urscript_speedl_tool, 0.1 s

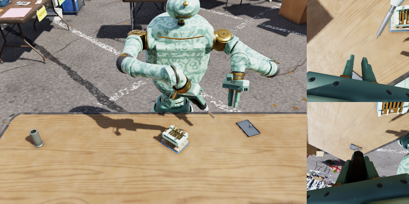R 195 640 793, 59 78 20, -69 36 63, 33. L 376 708 856, -7 88 -46, -61 33 72, 20. Base. Camera 1695, 0 63 78, 100 0 0

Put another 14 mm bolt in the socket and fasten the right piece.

speedl(in_tool([0.058, 0.209, -0.063, -0.36, 0.52, 0.01]), a=5) # right
rq_move(254) # right
speedl(in_tool([-0.156, 0.002, 0.020, -0.21, -0.18, -0.33]), a=5) # left
rq_move(215) # left
set_base([0.000, 0.000, 0.00])
